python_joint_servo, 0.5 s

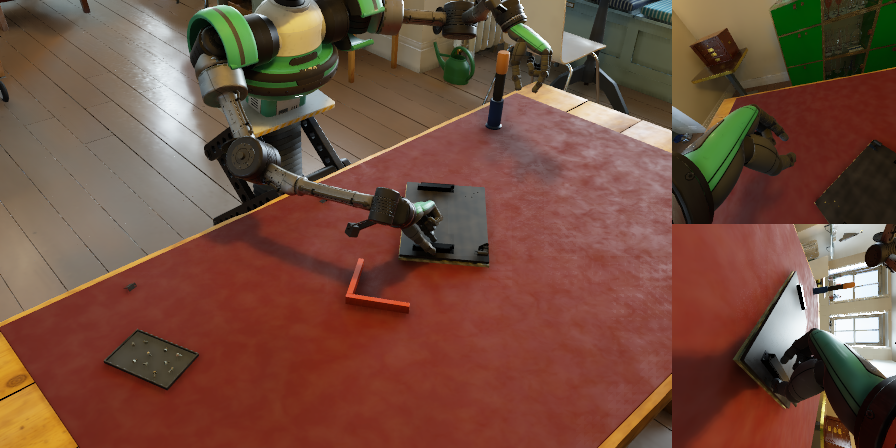R joints 60 17 -38 56 89 -80 -126, 615 -48 792, 43 41 -80, -65 76 3, 16, tips 15 25 124, 15 68 126, 7 44 71, -10 41 63, -21 40 57. L joints 79 59 -44 106 60 -84 63, 592 265 1071, 18 -29 -94, -93 -37 -6, 11, tips 15 -29 125, 15 -65 126, 6 -44 74, -10 -40 67, -21 -39 60. Torso joints 206. Base. Camera 1410 -1023 1720, -62 54 -58, 66 75 0
right.servo_j([1.047, 0.300, -0.668, 0.986, 1.545, -1.402, -2.207])
right.gripper.move(0.016)
right.move_thumb(0.015, 0.025, 0.124)
right.move_index(0.015, 0.068, 0.126)
right.move_middle(0.007, 0.044, 0.071)
right.move_ring(-0.010, 0.041, 0.063)
right.move_little(-0.021, 0.040, 0.057)
left.servo_j([1.383, 1.037, -0.764, 1.847, 1.044, -1.470, 1.101])
left.gripper.move(0.011)
left.move_thumb(0.015, -0.029, 0.125)
left.move_index(0.015, -0.065, 0.126)
left.move_middle(0.006, -0.044, 0.074)
left.move_ring(-0.010, -0.040, 0.067)
left.move_little(-0.021, -0.039, 0.060)
torso.move(0.206)
base.move(0.000, 0.000, 0.000)

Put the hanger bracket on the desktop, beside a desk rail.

right.servo_j([1.042, 0.333, -0.657, 1.066, 1.547, -1.424, -2.145])
right.move_index(0.015, 0.068, 0.125)
right.move_middle(0.006, 0.044, 0.074)
right.move_ring(-0.010, 0.040, 0.066)
right.move_little(-0.021, 0.039, 0.060)
left.move_thumb(0.015, -0.028, 0.125)
left.move_index(0.014, -0.066, 0.126)
left.move_middle(0.006, -0.044, 0.073)
left.move_ring(-0.010, -0.040, 0.066)
left.move_little(-0.021, -0.040, 0.059)
